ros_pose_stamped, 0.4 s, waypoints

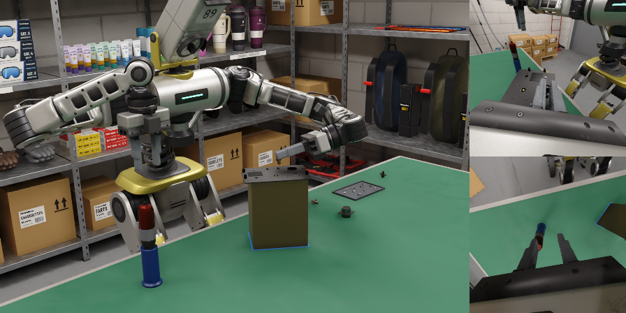R 332 -300 1031, 0 0 -100, 0 100 0, 38. L 409 57 984, -52 -81 -26, -80 57 -19, 8. Base. Camera 1397 -947 1420, -73 62 -30, 66 75 -4
right_pose: {position: {x: 0.3316, y: -0.3002, z: 1.0315}, orientation: {x: -0.001, y: -1.000, z: 0.002, w: 0.001}}
right_gripper: {position: 0.0380}
left_pose: {position: {x: 0.4085, y: 0.0571, z: 0.9839}, orientation: {x: 0.309, y: -0.732, z: 0.345, w: 0.501}}
left_gripper: {position: 0.0085}
base: {forward: 0.0000, left: 0.0000, turn_left: 0.000}

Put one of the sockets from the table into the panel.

left_pose: {position: {x: 0.4076, y: 0.0563, z: 0.9752}, orientation: {x: 0.309, y: -0.732, z: 0.345, w: 0.501}}
left_gripper: {position: 0.0000}
base: {forward: -0.0001, left: 0.0000, turn_left: 0.000}
